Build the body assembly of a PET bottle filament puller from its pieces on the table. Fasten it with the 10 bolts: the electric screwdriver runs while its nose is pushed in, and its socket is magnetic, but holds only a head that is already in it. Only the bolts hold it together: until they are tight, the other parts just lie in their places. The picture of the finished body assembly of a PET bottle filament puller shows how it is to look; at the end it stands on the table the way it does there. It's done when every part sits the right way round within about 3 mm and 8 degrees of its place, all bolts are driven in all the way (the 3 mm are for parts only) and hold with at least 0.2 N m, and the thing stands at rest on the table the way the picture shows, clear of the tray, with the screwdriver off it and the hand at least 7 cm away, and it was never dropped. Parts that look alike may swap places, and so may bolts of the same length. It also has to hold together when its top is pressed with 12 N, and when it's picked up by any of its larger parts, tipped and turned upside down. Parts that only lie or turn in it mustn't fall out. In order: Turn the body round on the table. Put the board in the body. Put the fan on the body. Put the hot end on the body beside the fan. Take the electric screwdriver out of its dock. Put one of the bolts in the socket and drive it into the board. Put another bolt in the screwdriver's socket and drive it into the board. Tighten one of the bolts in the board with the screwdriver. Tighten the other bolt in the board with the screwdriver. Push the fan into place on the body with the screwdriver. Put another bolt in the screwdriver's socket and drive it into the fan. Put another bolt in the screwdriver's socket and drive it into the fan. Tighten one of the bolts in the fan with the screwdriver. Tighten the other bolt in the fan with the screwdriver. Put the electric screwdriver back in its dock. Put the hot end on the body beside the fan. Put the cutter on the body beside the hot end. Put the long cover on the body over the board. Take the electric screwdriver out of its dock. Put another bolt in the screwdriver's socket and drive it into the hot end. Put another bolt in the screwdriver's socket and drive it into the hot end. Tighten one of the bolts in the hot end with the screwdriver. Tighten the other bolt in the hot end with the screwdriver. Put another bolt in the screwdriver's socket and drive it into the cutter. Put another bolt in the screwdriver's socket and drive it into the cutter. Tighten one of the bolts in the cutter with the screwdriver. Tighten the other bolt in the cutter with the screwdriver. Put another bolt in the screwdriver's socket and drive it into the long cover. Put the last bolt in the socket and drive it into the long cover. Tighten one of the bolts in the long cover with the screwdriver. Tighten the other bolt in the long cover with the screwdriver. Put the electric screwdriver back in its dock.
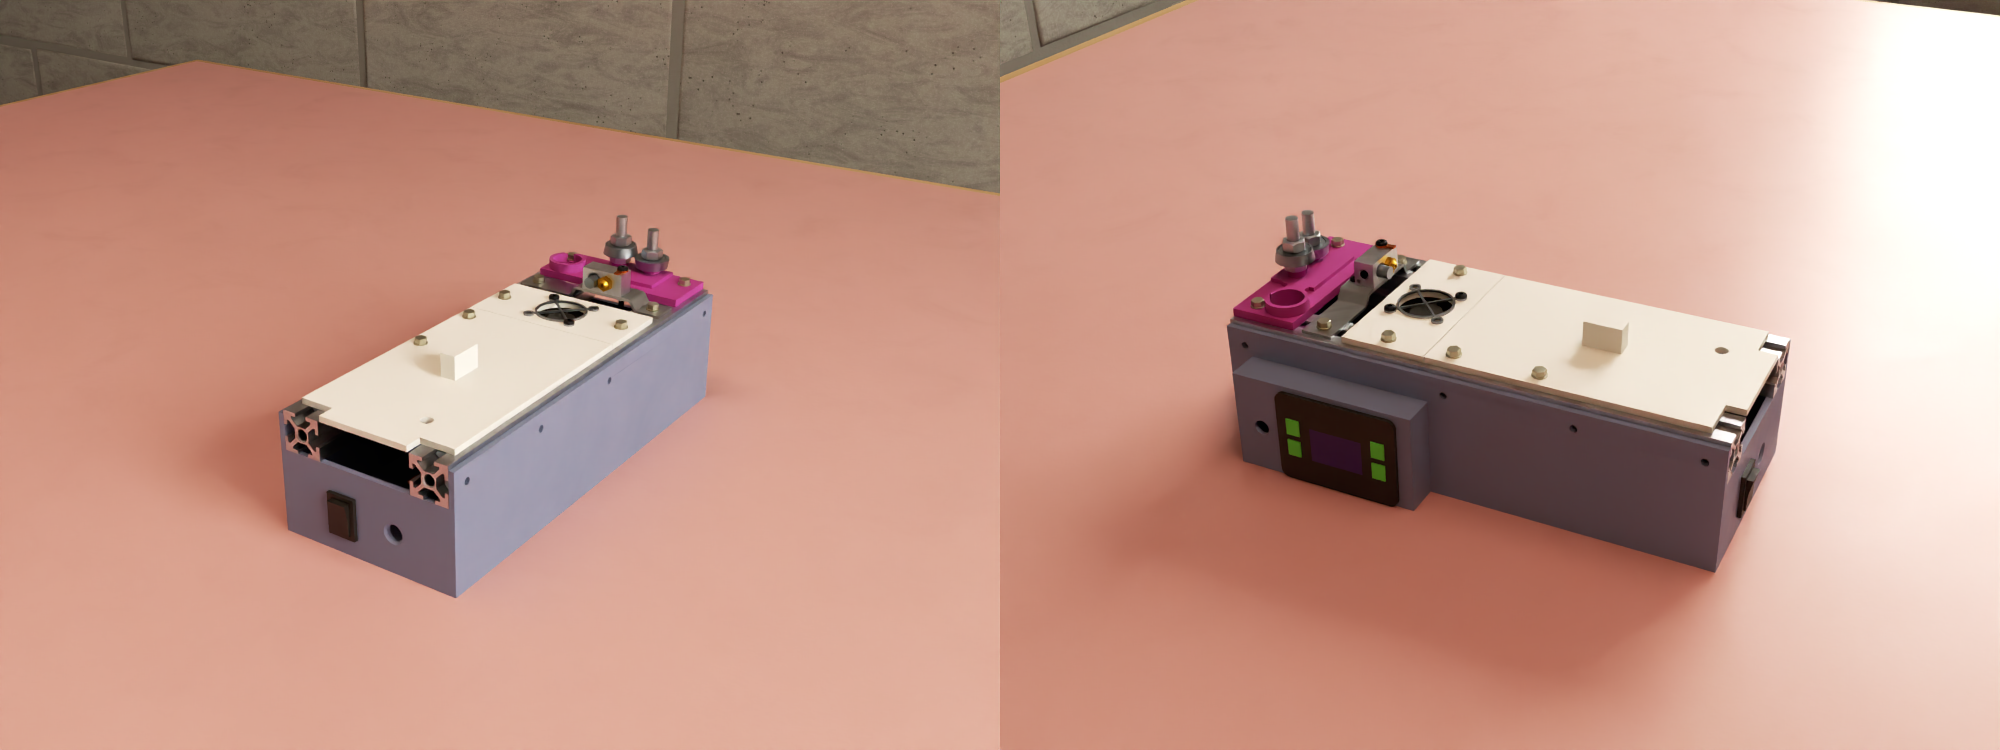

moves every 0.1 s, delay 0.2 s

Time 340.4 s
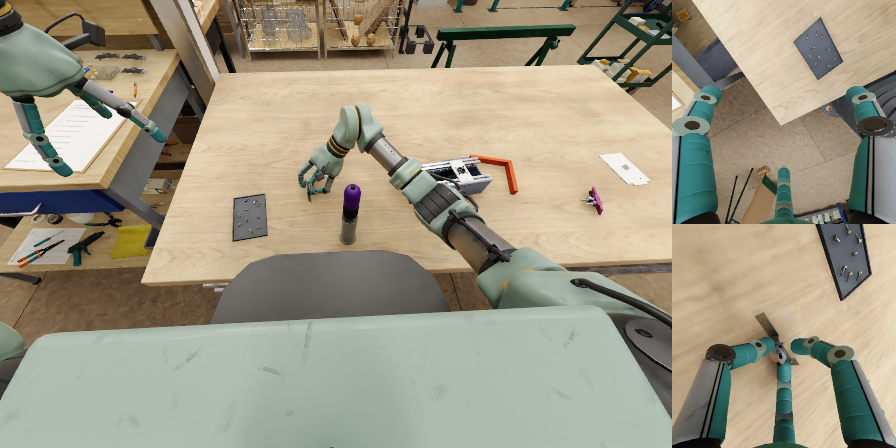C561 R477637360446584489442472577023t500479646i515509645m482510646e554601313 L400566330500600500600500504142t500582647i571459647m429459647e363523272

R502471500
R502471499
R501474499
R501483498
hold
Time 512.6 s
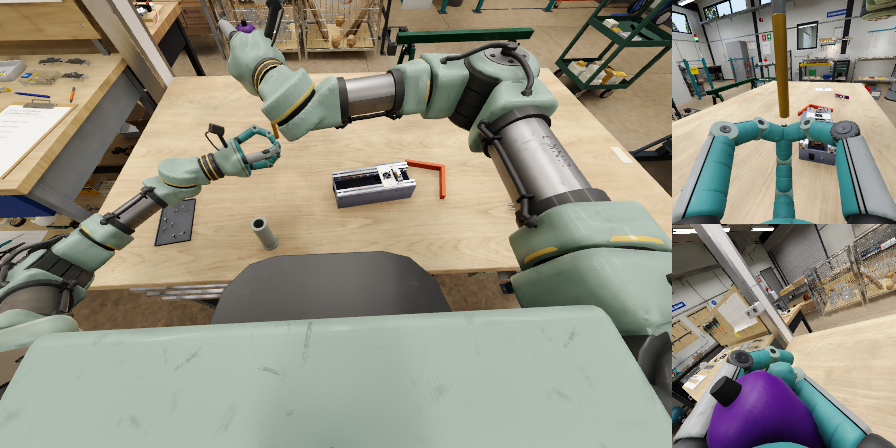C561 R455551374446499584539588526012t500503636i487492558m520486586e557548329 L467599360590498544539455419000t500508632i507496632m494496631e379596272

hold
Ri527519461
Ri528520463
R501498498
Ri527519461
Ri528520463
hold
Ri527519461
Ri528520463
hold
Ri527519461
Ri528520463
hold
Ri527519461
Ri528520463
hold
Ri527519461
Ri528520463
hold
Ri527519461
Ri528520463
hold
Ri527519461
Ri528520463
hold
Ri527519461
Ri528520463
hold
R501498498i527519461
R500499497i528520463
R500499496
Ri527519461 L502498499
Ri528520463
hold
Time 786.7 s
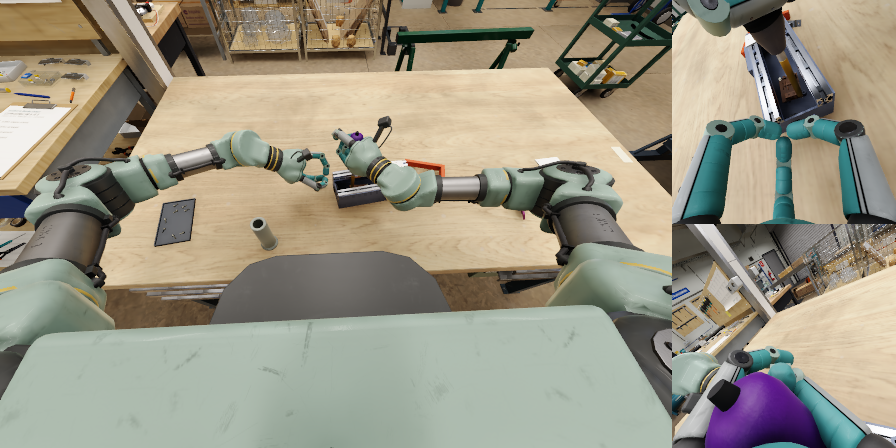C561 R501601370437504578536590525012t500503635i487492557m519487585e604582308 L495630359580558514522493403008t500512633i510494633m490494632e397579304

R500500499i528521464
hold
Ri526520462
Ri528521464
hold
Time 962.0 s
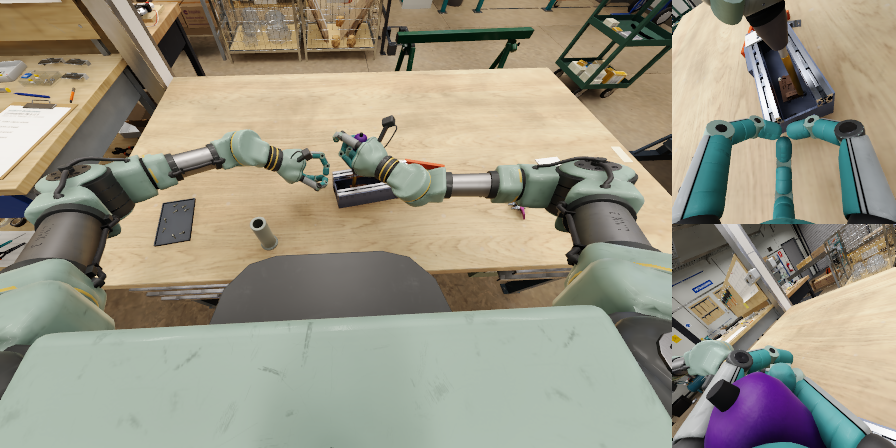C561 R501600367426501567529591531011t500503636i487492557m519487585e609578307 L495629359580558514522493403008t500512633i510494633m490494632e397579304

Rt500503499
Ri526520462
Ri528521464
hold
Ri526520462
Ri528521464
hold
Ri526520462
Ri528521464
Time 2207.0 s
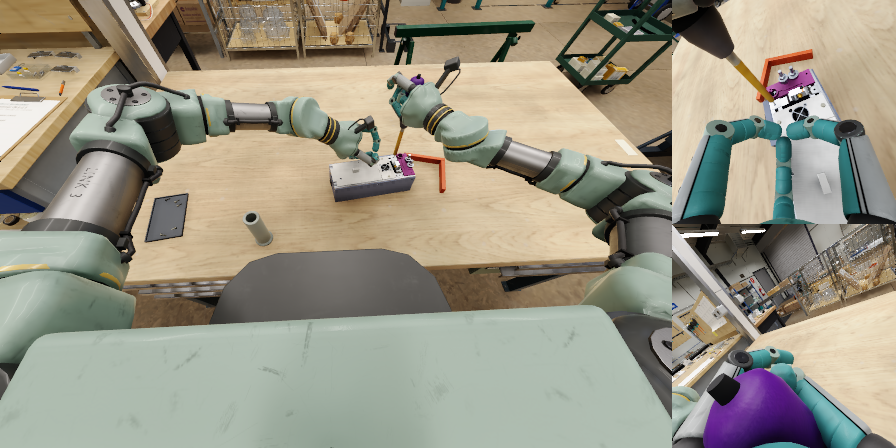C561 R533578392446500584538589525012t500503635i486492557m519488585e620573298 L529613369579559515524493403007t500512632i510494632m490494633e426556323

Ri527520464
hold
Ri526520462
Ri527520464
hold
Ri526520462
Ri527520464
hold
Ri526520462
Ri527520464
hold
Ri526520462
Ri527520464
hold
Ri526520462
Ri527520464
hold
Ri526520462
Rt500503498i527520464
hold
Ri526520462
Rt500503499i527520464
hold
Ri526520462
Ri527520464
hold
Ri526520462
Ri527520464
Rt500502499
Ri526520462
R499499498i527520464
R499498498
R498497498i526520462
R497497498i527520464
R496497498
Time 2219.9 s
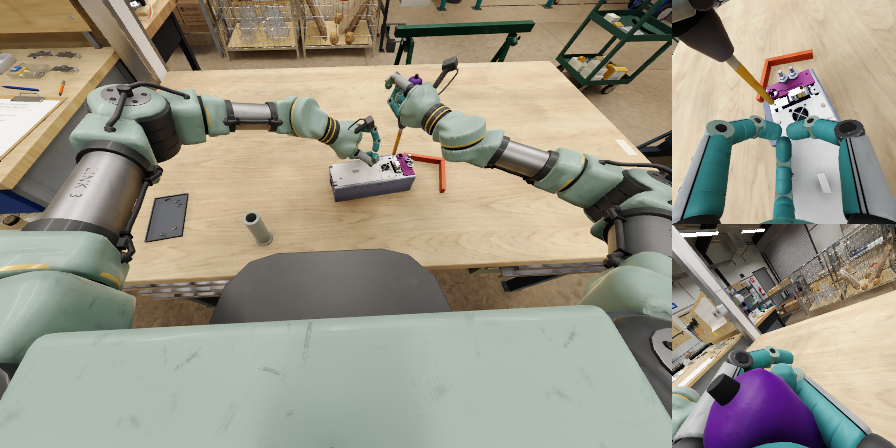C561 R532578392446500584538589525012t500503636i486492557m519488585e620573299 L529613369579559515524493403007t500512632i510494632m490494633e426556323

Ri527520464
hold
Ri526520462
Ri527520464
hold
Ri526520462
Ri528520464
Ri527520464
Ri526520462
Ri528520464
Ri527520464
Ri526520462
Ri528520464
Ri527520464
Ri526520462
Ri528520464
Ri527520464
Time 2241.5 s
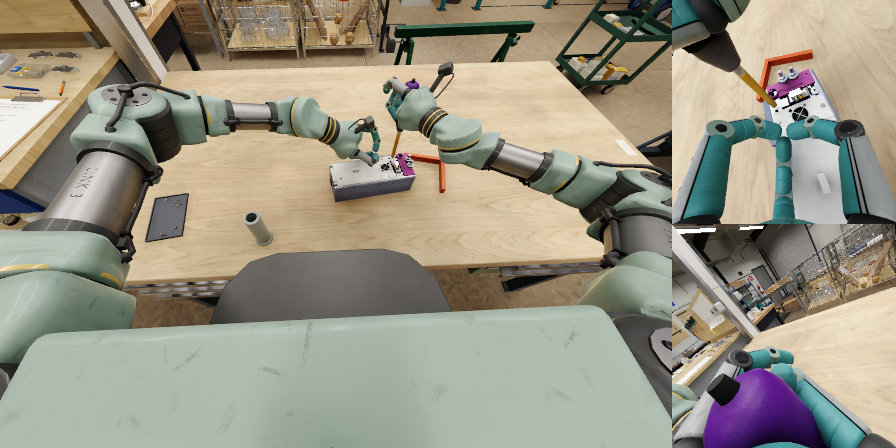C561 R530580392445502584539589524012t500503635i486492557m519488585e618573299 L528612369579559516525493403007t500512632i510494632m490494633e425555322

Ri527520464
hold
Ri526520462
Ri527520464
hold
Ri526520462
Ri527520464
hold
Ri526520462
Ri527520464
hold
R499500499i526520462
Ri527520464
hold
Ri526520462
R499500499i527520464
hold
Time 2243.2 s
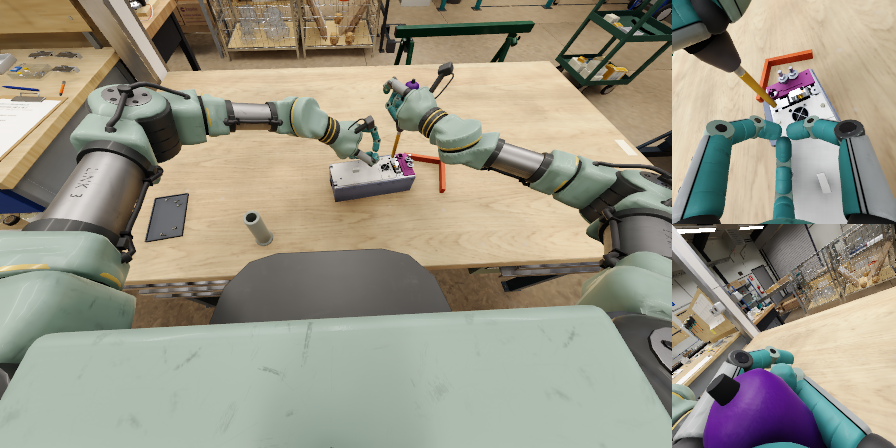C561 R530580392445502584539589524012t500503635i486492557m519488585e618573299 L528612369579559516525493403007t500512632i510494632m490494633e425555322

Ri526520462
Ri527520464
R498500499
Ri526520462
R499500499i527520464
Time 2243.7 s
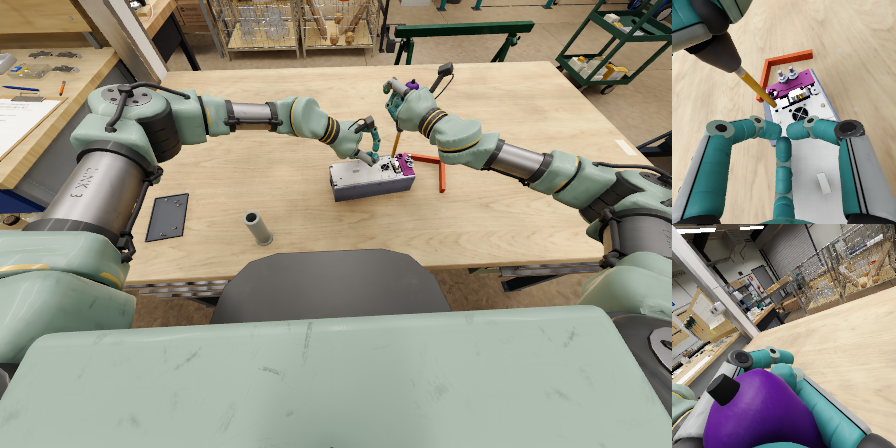C561 R530580392445502584539589524012t500503635i486492557m519488585e618573299 L528612369579559516525493403007t500512632i510494632m490494633e425555322

R499499499
R500498499i526520462
R500495499i527520464
R500486498
R501480497i526520462
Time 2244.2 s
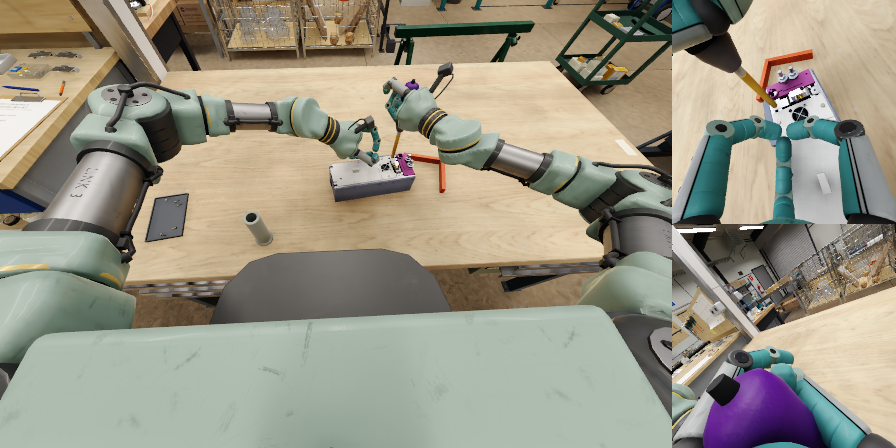C561 R530580392445502584539589524012t500503635i486492557m519488585e618573299 L528612369579559516525493403007t500512632i510494632m490494633e425555322

R500480497i527520464
Rt500503499
R499495498i526520462
Ri527520464
hold
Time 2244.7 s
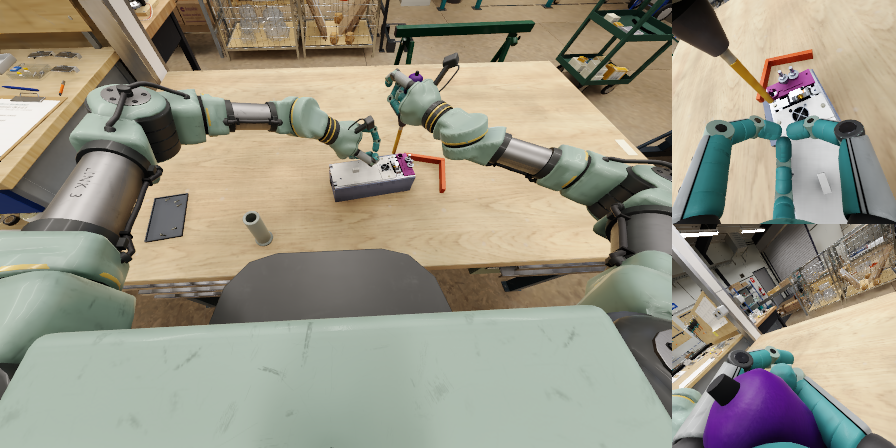C561 R532576391446500584538589525012t500503635i486492557m519488585e620572299 L529613369579559516524493403007t500512632i510494632m490494633e425556323

Ri526520462
Ri527520464
hold
Ri526520462
Ri527520464
Rt500502499
Ri526520462
Ri527520464
hold
Ri526520462
Ri527520464
Rt500502499
Ri526520462
Ri527520464
hold
Ri526520462
Ri527520464
hold
Rt500501499i526520462
Ri527520464
hold
Rt500502499i526520462
Ri527520464
hold
Rt500503499i526520462
Ri527520464
hold
Rt500503498i526520462
Ri527520464
hold
Ri526520462
Ri527520464
hold
Ri526520462
Ri527520464
hold
Ri526520462
Ri527520464
hold
Ri526520462
Ri527520464
hold
Ri526520462
Ri527520464
hold
Ri526520462
Ri527520464
hold
Ri526520462
Ri527521464
hold
Ri526520462
Ri527521464
hold
Ri526520462
Ri527520464
hold
Ri526520462
Ri527520464
hold
Rt500503499i526520462
Ri527520464
hold
Ri526520462
Ri527520464
hold
Ri526520462
Rt500502499i527521464
hold
Ri526520462
Ri527521464
hold
Ri526520462
Ri527521464
R498493499 L494498497498498501500t500501500i501499500m499500500
R498484498t500502499i526520462 L485498494494495502500
R491476498i527520464 L472497489488490503500t500503500i502499500m498499500
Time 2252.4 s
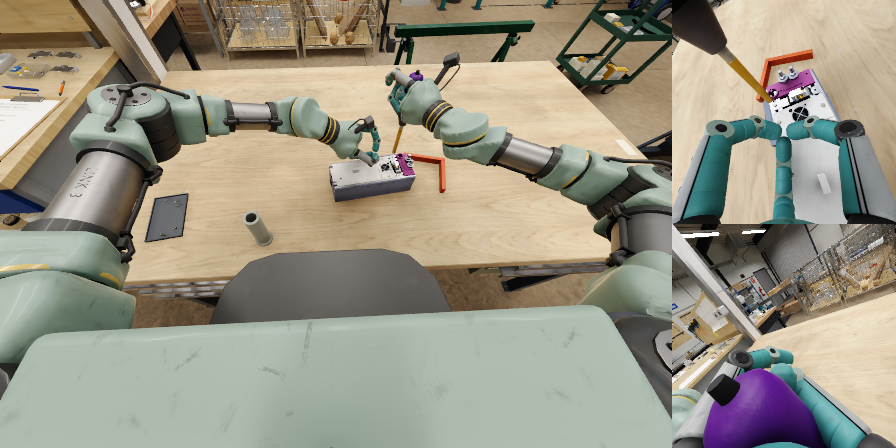C561 R532576391446500584538589525012t500503636i486492557m519488585e620572299 L529613369579559515524493403007t500512632i510494632m490494633e426556323

R481472499 L461496484483486504500i502499500
R467472499i526520462 L452496480478482505500i502499500m498499500
R456474499i527520464 L445496478476480505500t500501500i502499500m498499500
R448478497 L442497478475478506500t500502500i502499500m498499500e471462486
R444480496i526520462 L441498479475477506500
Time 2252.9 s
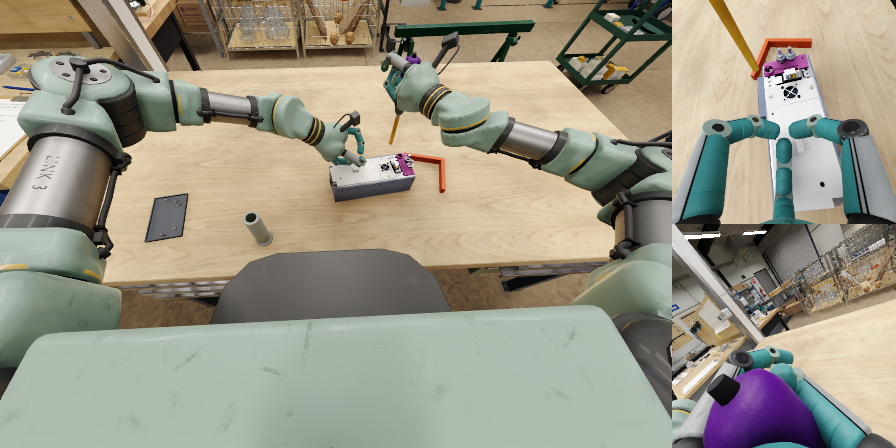C561 R526566392446500584538589525012t500503636i486492557m519488585e617565304 L516613365574566516540476412012t500515632i512493632m488493633e417545321

R444481495i527520464 L442499479476476507500
R445482495 L442501479476475507500
R446481496i526520462 L442500479478474507500
R446480497t500501499i527521464 L442501479479473507500e474481479
R447480497 L442503478480473507500e471490478
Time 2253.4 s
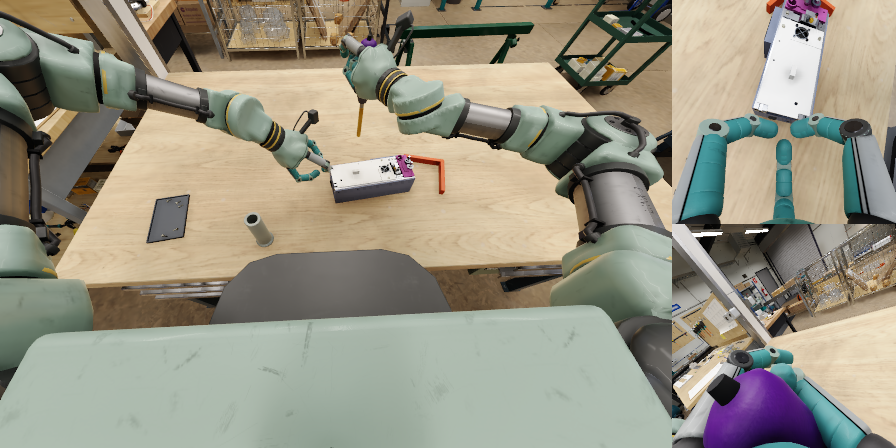C561 R501559390445500584538589525012t500503636i486492557m519488585e600562317 L488614355561578514571453447016t500517632i514492632m486492633e404528312

R447480497i526520462 L442504479480473508500e468499477
R447480497t500502499i527521464 L442504479481472508500e467502475
R446481496 L442504479482471508500e467506474
R446482495t500503499i526520462 L442506478484471508500e466510472
R446481495i527520464 L443506478485470508500e467514471
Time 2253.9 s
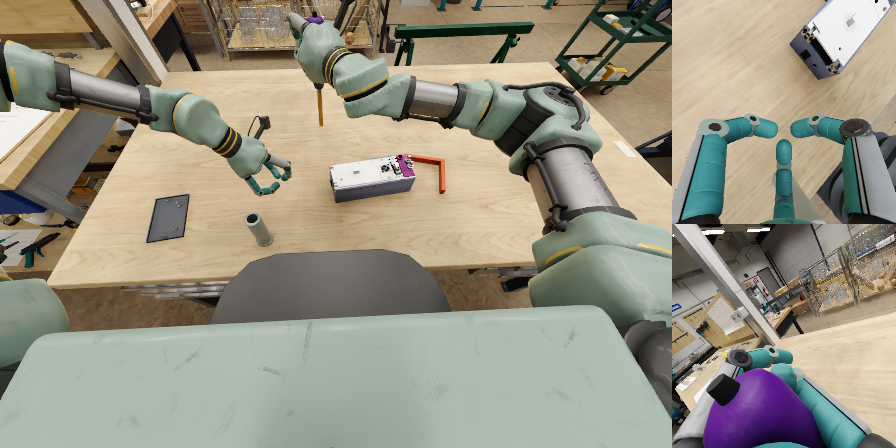C561 R477550389445500584538589525011t500502636i486492557m519488585e578557327 L461615346547587511588453498017t500517632i514492632m486492633e390522301

R450481496 L443507479486470509500e468517470
R456483496i526520462 L444507479486469509500e470520469
R466485497i527520464 L444507479487469509500e471523468
R475489498t500503498 L444508478489469509500e473525466
R485492498i526520462 L444508478490469510500e475526466
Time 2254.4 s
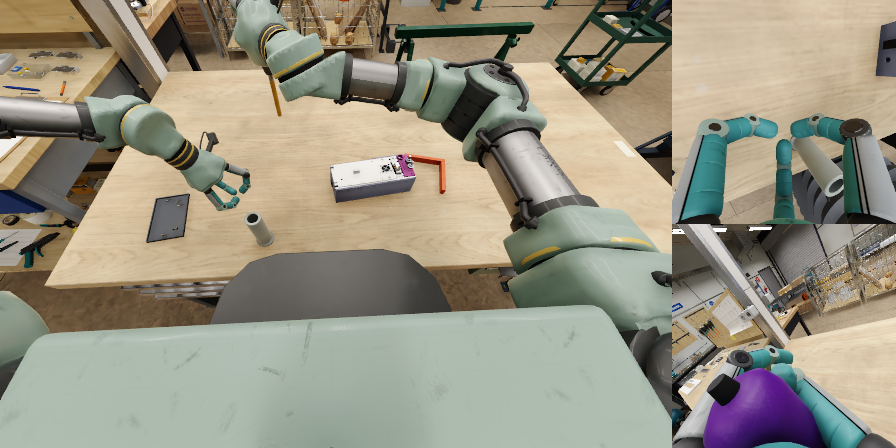C561 R455544389445500584538589525012t500503636i486492557m519488585e557553331 L436621337532595507581469549017t500517632i514492632m486492633e376530287

R493496498i527520464 L444510478491469510500e478527466
L444511478492468510500e481526467
Ri526520462 L444512478493468510500
R502498499i527520464 L447511480495470510500
L453511483496473509500
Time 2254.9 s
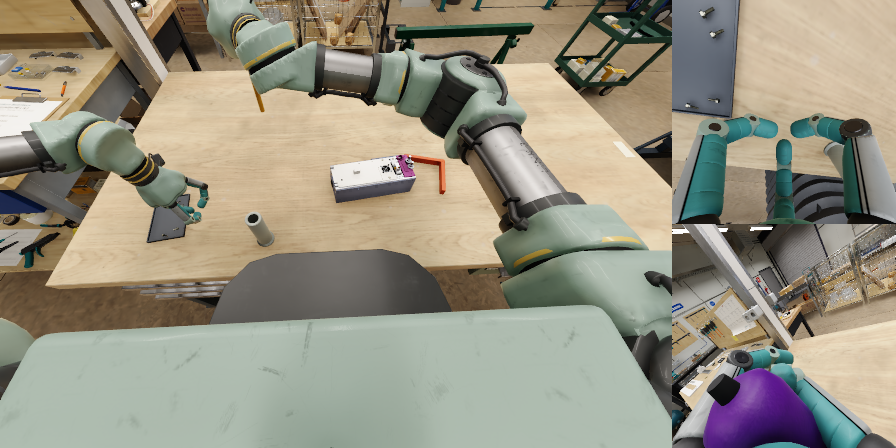C561 R447542389445500584538589525012t500503635i486492557m519488585e549551331 L407627326514599503545491589017t500517632i514492632m486492633e363544267

Ri526520462 L462510486497478508500
Ri527520464 L472507490497484506500
L483504493498490504500
Ri526520462 L492501496
Ri527520464
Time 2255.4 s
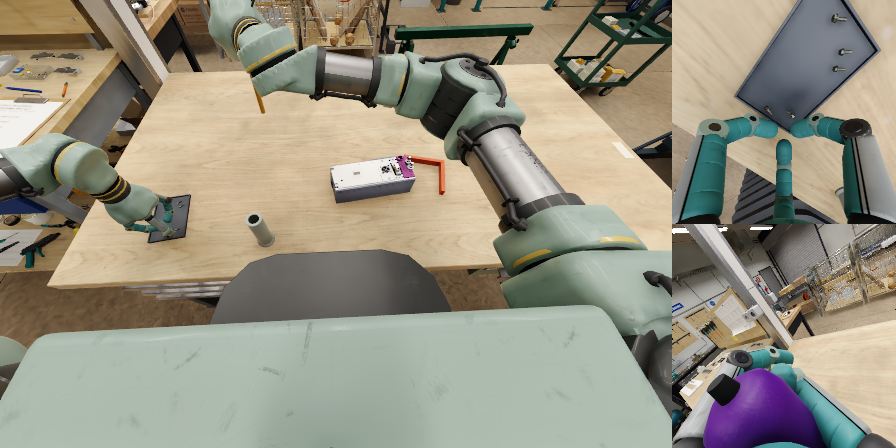C561 R447543389445500584538589525012t500503635i486492557m519488585e549552331 L389632320502600500512499599017t500517632i514492632m486492633e361547260

hold
Ri526520462
Ri527521464
hold
Ri526520462
Ri527521464
hold
Ri526520462
Ri527520464
hold
Ri526520462
Ri527520464
hold
Ri526520462
Ri527520464
hold
Ri526520462
Ri527520464
hold
Ri526520462
Ri527520464
hold
Ri526520462
Ri527521464
hold
Ri526520462
Ri527521464
hold
Ri526520462
Ri527520464
hold
Ri526520462
Ri527520464
hold
Ri526520462
Ri527520464
hold
Ri526520462
Ri527520464
hold
Ri526520462
Rt500503498i527520464
hold
Ri526520462
Ri527521464
hold
Ri526520462
Ri527521464
hold
Ri526520462
Ri527520464
hold
Ri526520462
Ri527520464
L501498499500506500500
Ri526520462 L502498500500513500500
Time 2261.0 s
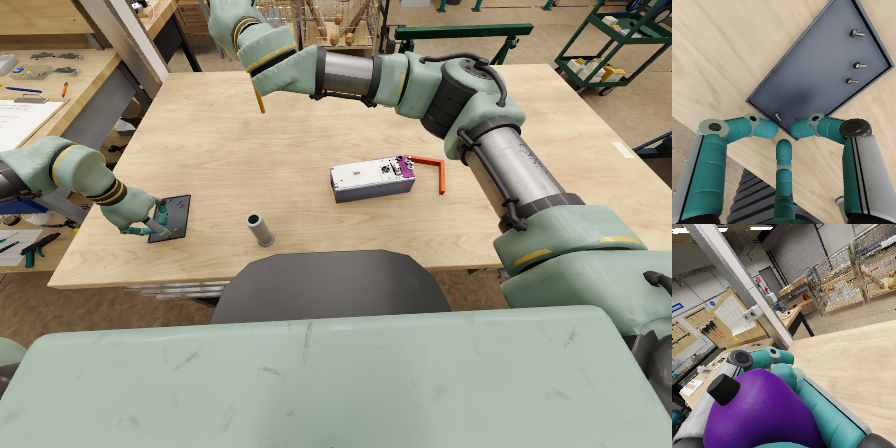C561 R447543389445500584538589525012t500504635i486492557m519488585e549552331 L386633319500600500508500600017t500517632i514492632m486492633e361547259

Rt500503499i527520464 L503498500500523500500
L503498500500531500500e501503504
Ri526520462 L503498500500538500500
Ri527520464 L502498501501542500500
L502498502501543500500
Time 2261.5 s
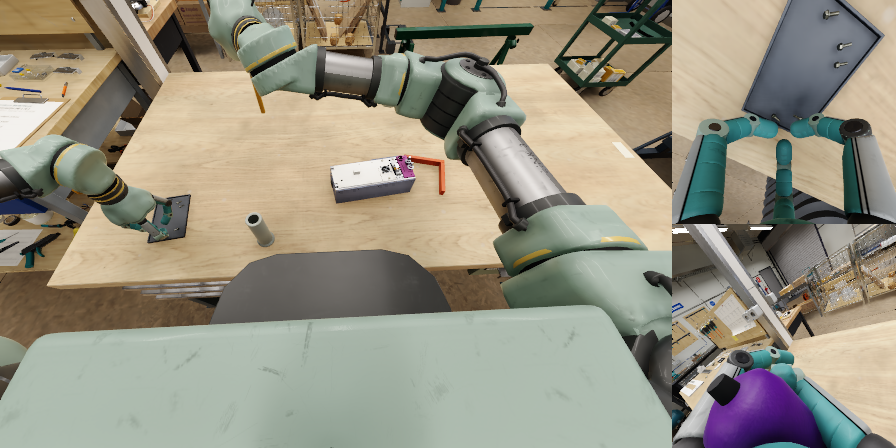C561 R447543389445500584538589525012t500504635i486492557m519488585e549552331 L387633320500600499538501592017t500517632i514492632m486492633e361547260

Ri526520462 L503498502501544500500
Rt500502499i527521464 L503499501500544500500
L503499501500544500500
Ri526520462 L502499501500544500500
Ri527521464 L502498501500544500500
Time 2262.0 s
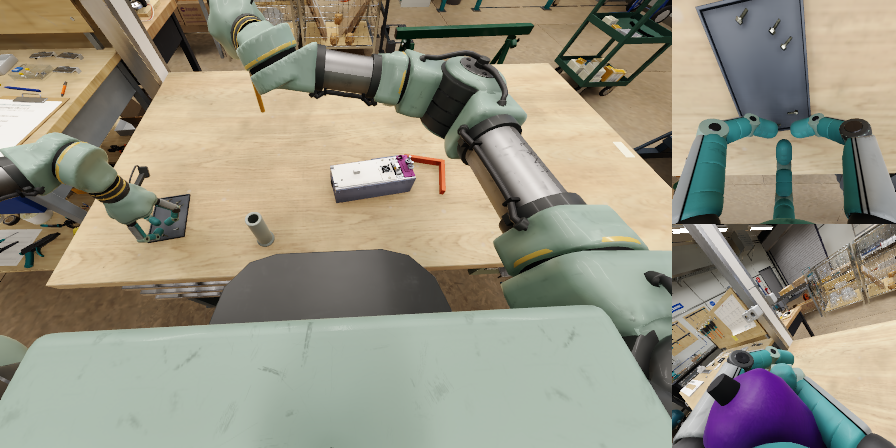C561 R447542389445500584538589525012t500504635i486492557m519488585e549551331 L388632321500600500588500547017t500517632i514492632m486492633e361546261

L502498501500544500500
Ri526520462 L503498501501544500500
Ri527520464 L503498501501544500500
Rt500502499 L503498501500543500500e501503504
Ri526520462 L502498501500539501500
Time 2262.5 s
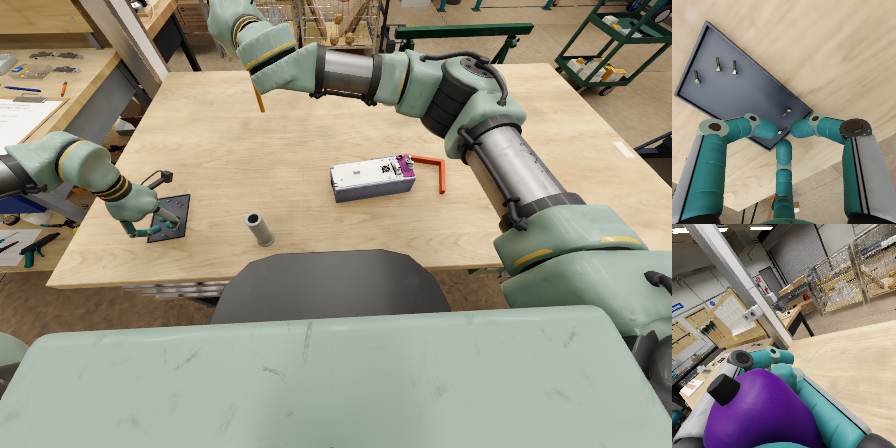C561 R447542389445500584538589525012t500504635i486492557m519488585e549552331 L388633322500600500598500480017t500517632i514492632m486492633e362545262

Ri527520464 L502498501500535501500
L502497501500527500500
Ri526520462 L502498500500519500500
Rt500501499i527521464 L502498500500510500500
hold
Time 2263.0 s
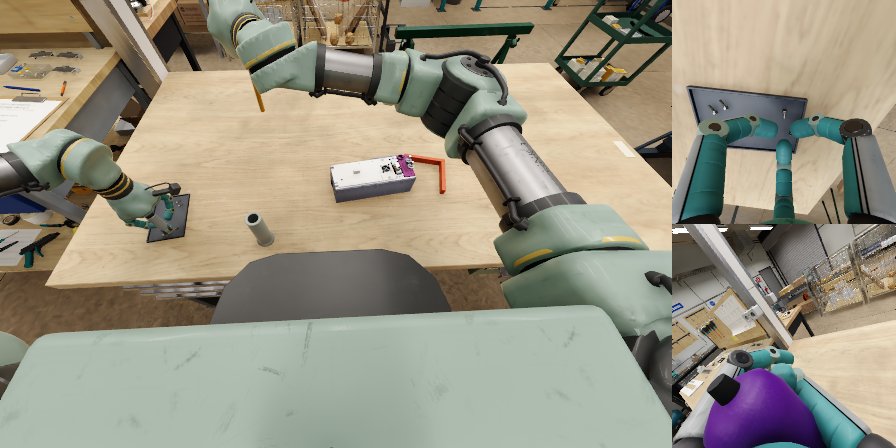C561 R447542389445500584538589525012t500504635i486492557m519488585e549551331 L389632323500600500573500432017t500517632i514492632m486492633e362546263

Ri526520462 L501498499
Rt500502499i527521464
hold
Ri526520462
Rt500503499i527521464
hold
Ri526520462
Ri527520464
hold
Ri526520462
Ri527520464
hold
Ri526520462
Ri527520464
hold
Ri526520462
Ri527520464
hold
Ri526520462
Ri527521464
hold
Ri526520462
Ri527521464
hold
Ri526520462
Ri527520464
hold
Ri526520462
Ri527520464
L501501499500502500500
Ri526520462 L501509499500507500500
Ri527520464 L501515499500510500500
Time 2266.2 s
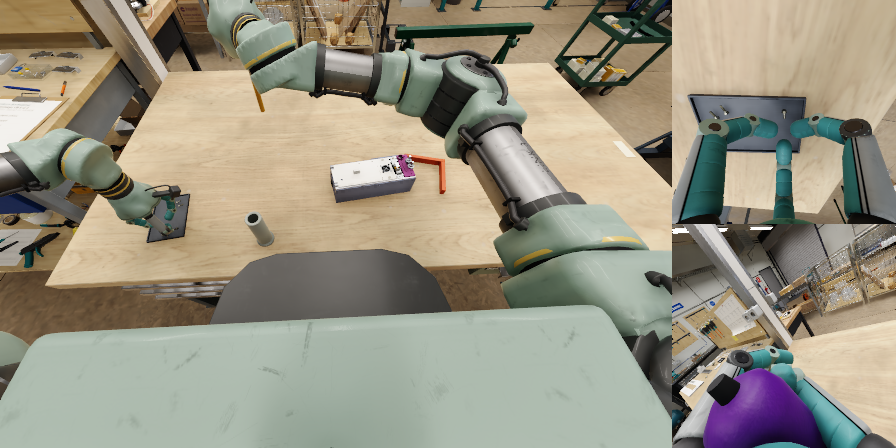C561 R447542389445500584538589525012t500503636i486492557m519488585e549551331 L389632323500600500569500427017t500517632i514492632m486492633e362545263

Rt500502499 L500517499500509500500
Ri526520462 L500515499501506500500
Ri527521464 L501512498
L501508498
Ri526520462 L501504498500501500500
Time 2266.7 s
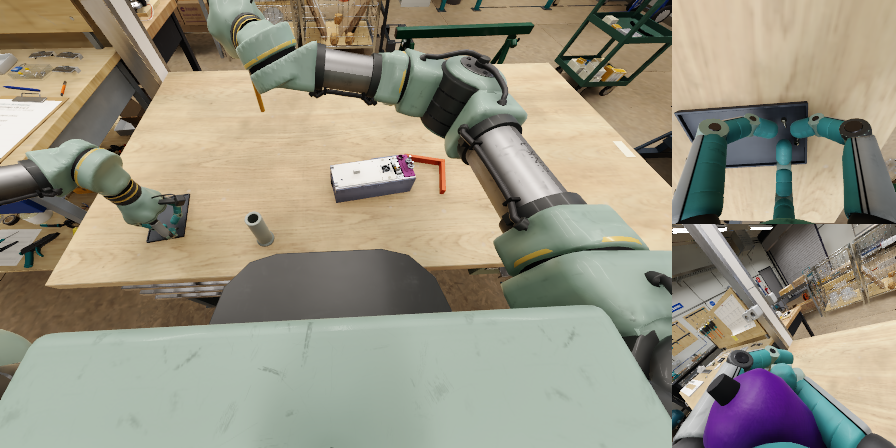C561 R447542389445500584538589525012t500503636i486492557m519488585e549551331 L389639323500600500560500420017t500517632i514492632m486492633e363548265

Ri527521464
hold
Ri526520462 Lt500501502
Ri527520464
Lm499499500
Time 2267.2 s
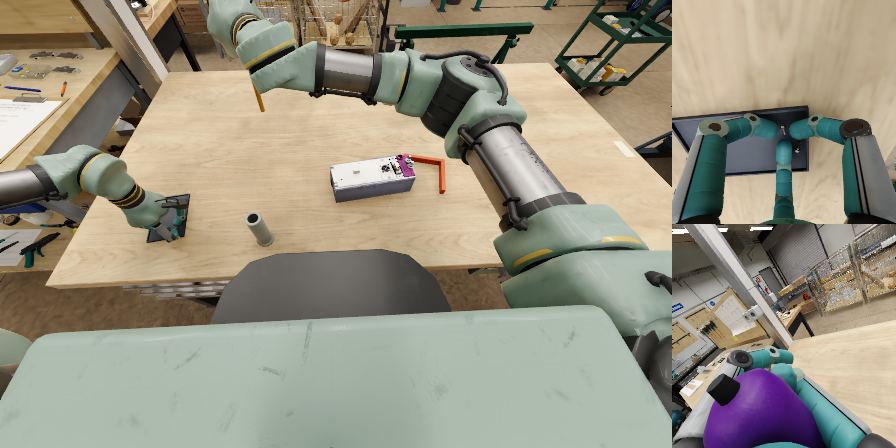C561 R447542389445500584538589525012t500503636i486492557m519488585e549551331 L389640323500600500559500419016t500516631i514492632m486492633e363548266

Ri526520462 Lt500502502
Ri527520464 L500501499
Lt500502503
Ri526520462 Lt500502503
Ri527521464 Lt500501501i499500500m501501500
Lt500498499i496502498m504502498
Ri526520462 Lt500496498i494504496m506504496
Ri527521464 Lt500495498i493504496m507504496
Li495503497m505503497
Ri526520462 Lt500498500
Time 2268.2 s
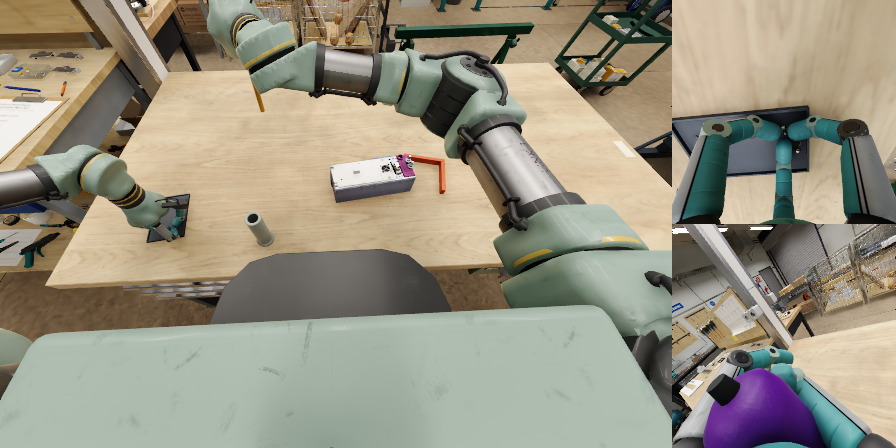C561 R447542389445500584538589525012t500503636i486492557m519488585e549551331 L389641323501600500559500419008t500513630i510494630m489494630e363548266

Ri527520464 Li499501501m501501501
hold
Ri526520462 Lt500498500i498501499m502501499
Ri527520464 Lt500497500i497502498m503502498
hold
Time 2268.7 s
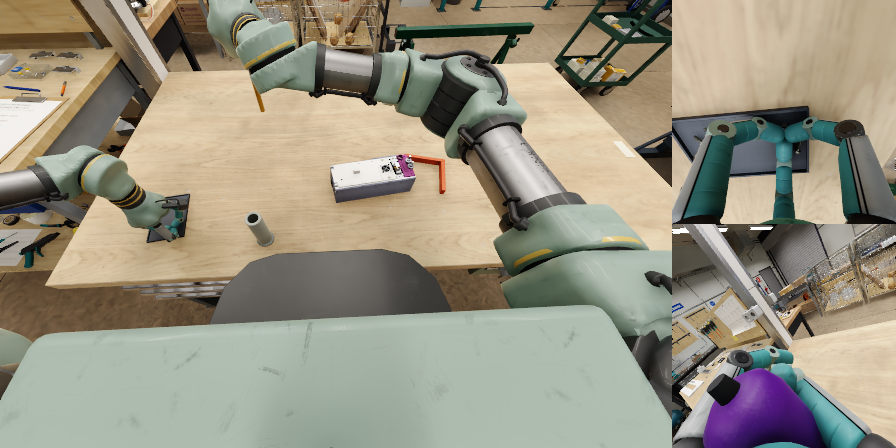C561 R447542389445500584538589525012t500503636i486492557m519488585e549551331 L389641323500600500559500419002t500510630i507496630m492496630e363548266

Ri526520462 Lt500499501i498501500m501501500
Ri527521464 Lm502501500
hold
Ri526520462 Lt500499500
Ri527521464 Lt500498500i497501499
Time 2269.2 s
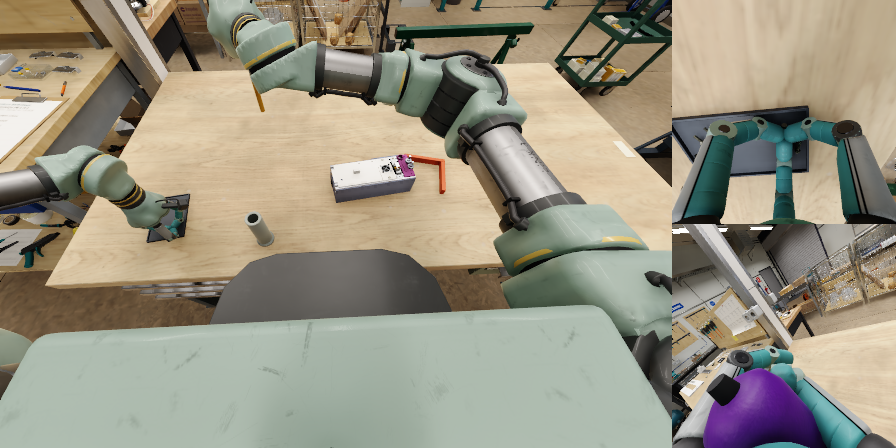C561 R447542389445500584538589525012t500503636i486492557m519488585e549551331 L389641323500600500559500419001t500509631i507496631m492496631e363548266

hold
Ri526520462 Lt500498499
Ri527520464 Li497502498m503502499
hold
Ri526520462
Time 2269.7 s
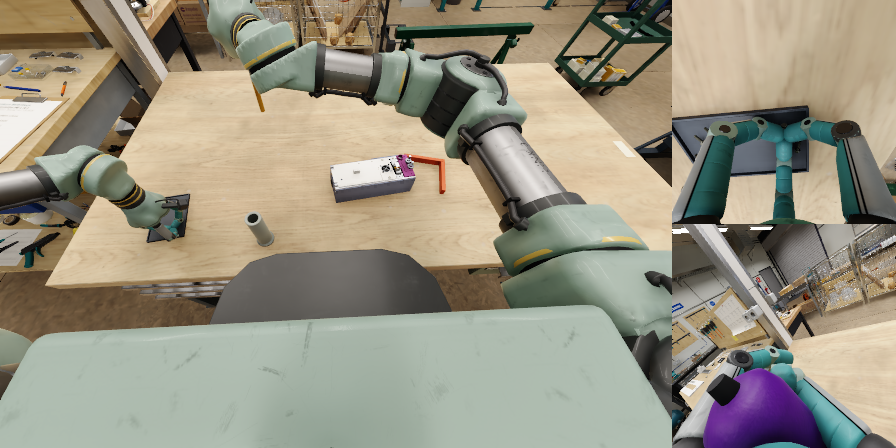C561 R447542389445500584538589525012t500503636i486492557m519488585e549551331 L389641323500600500559500419001t500508631i507496631m493496631e363548266

Ri527520464
hold
Ri526520462 Lm503501499
Ri527521464
hold
Ri526520462 Lt500497499
Ri527521464
Li496502498
Ri526520462
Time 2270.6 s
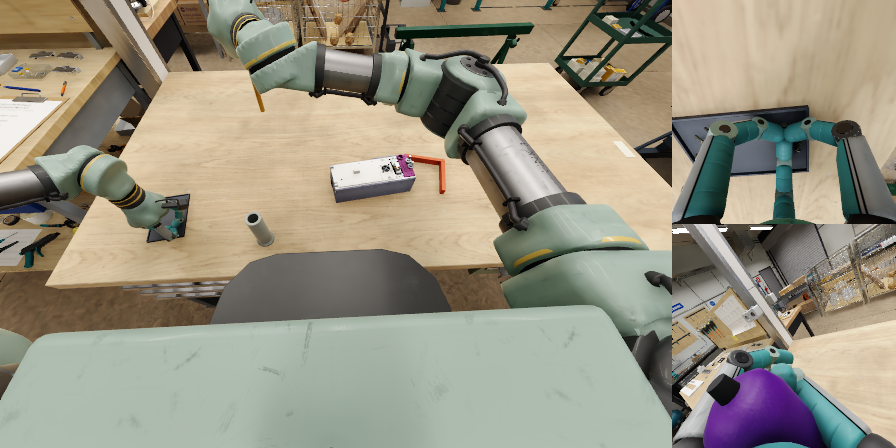C561 R447542389445500584538589525012t500503636i486492557m519488585e549551331 L389641323500600500559500419000t500508631i507496631m493496631e363548266

Ri527520464
Lt500497498i496503497
Ri526520462
Ri527520464
hold
Ri526520462
Ri527521464
hold
Ri526520462 Lm502501499
Ri527521464
L501499499
Ri526520462 L501494499
Ri527520464 L501486500
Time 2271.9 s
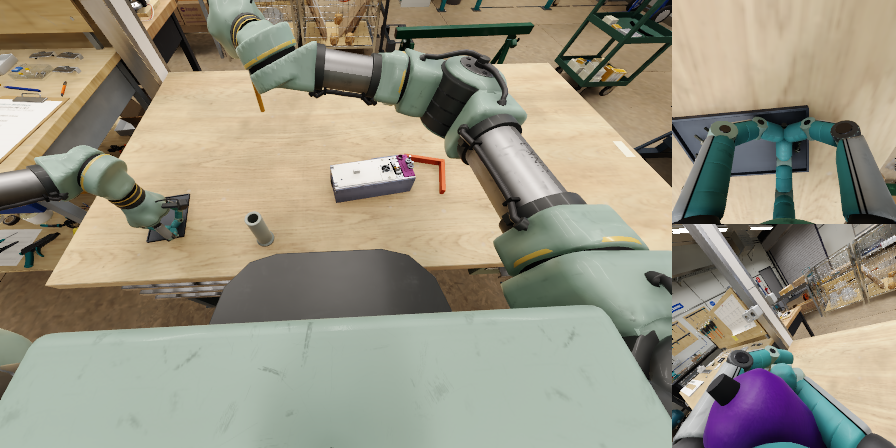C561 R447542389445500584538589525012t500503636i486492557m519488585e549551331 L389641323500600500559500419000t500508631i507496631m493496631e363548266

L503475501501499499500m503502497
Ri526520462 L507467503502499497500
Ri527520464 L518465508505498490500m503502498
L529468515509496481500
Ri526520462 L538471519511495475500
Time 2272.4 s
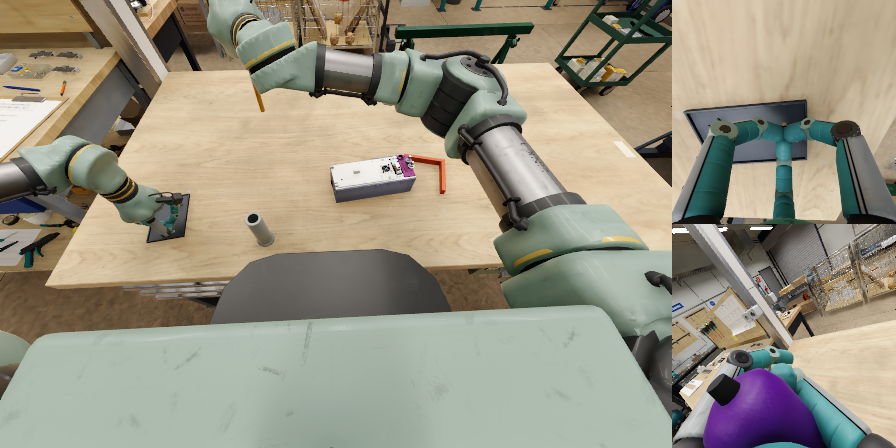C561 R448542389445500584538589525012t500503636i486492557m519488585e549551331 L390632324503600502560500420000t500508631i507496632m493496631e362546262

Ri527521464 L541473520512494472500
L543473521513494470500
Ri526520462 L544474522513494470500
Ri527521464 L545473523512495469500i496502498e500506502
L545473523511495469500t500498499
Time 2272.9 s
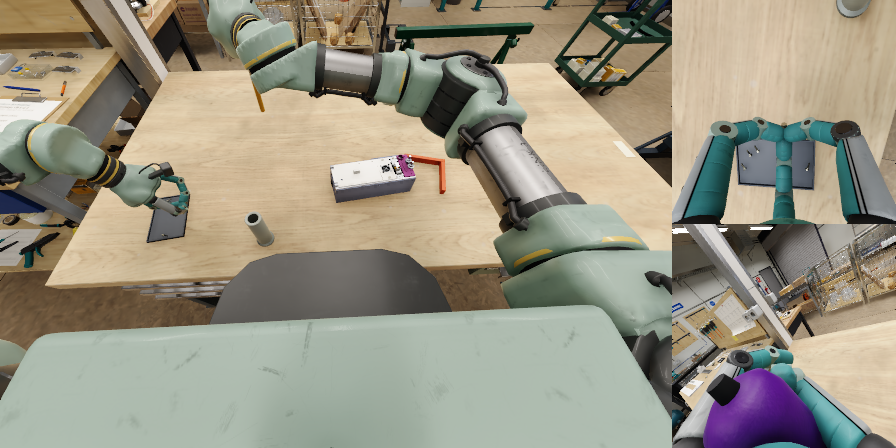C561 R447542389445500584538589525012t500503636i486492557m519488585e549551331 L406621332536591518564490423000t500508631i507496632m493496632e360548258

Ri526520462 L545474523511496469500
Ri527521464 L546476521511496469500m504502498
L547476521511496469500
Ri526520462 L546475521510496469500t500497499
Ri527520464 L541478520509497472500
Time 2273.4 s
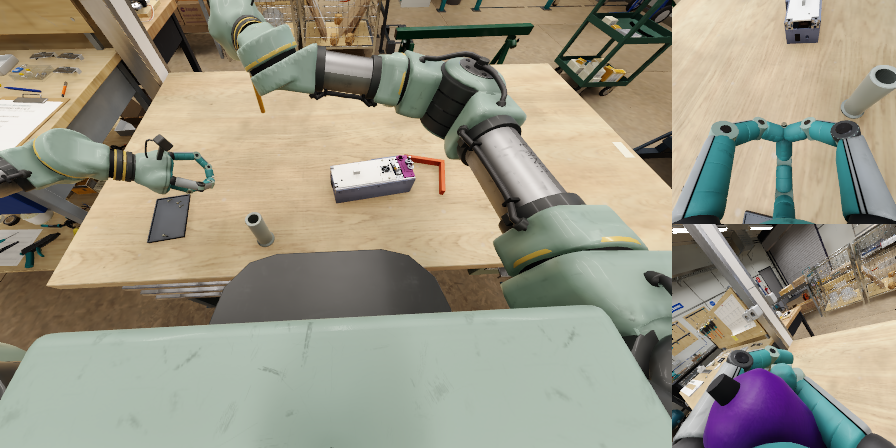C561 R447543389445500584538589525012t500503636i486492557m519488585e549552331 L428609344571561535560473425000t500508632i507496632m493496632e361552259

L536481517508498476500
Ri526520462 L533484514507498479500
Rt500501499i527520464 L534484515506499479500t500497498i496503497
L537484518506499478500
Ri526520462 L537486519505499482500e530561516
